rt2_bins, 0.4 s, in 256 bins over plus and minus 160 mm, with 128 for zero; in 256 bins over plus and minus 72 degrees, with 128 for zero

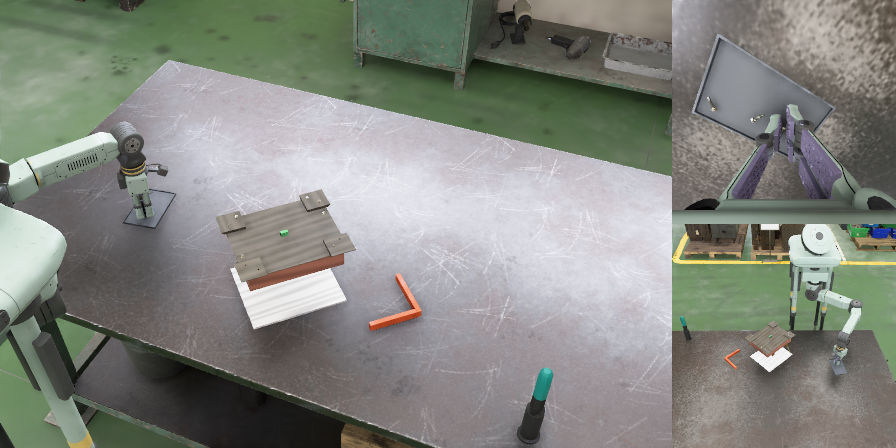R 761 134 20, 0 0 -100, -77 -64 0, 6. Base. Camera -465 -984 1448, 66 29 -69, 39 -92 -1

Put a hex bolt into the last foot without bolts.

0 127 125 140 127 128 128 244 128 128 128
